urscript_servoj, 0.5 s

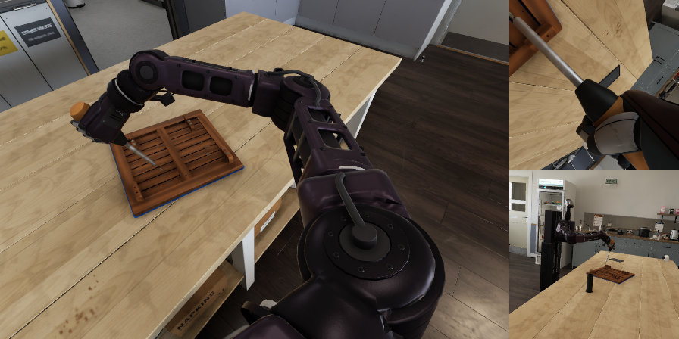R joints 72 53 -65 93 103 -48 -127, 609 -147 972, 90 28 -34, -42 79 -45, 0, tips 31 51 87, 17 31 69, 5 25 65, -7 21 62, -18 22 63. Torso joints 587. Base. Head -51 50. Camera 100 -62 1303, 41 -50 -77, -77 -63 0
servoj([1.2537, 0.9300, -1.1265, 1.6238, 1.7899, -0.8392, -2.2238])
rq_move(255)
set_thumb([0.031, 0.051, 0.087])
set_index([0.017, 0.031, 0.069])
set_middle([0.005, 0.025, 0.065])
set_ring([-0.007, 0.021, 0.062])
set_little([-0.018, 0.022, 0.063])
set_torso([0.587])
set_base([0.000, 0.000, 0.0000])
set_head([-0.8855, 0.8729])

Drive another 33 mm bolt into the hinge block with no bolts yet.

servoj([1.0519, 0.9351, -0.9511, 1.6483, 1.9949, -0.6162, -2.3966])
set_thumb([0.028, 0.060, 0.082])
set_index([0.017, 0.037, 0.044])
set_middle([0.005, 0.038, 0.046])
set_ring([-0.008, 0.035, 0.043])
set_little([-0.020, 0.035, 0.036])
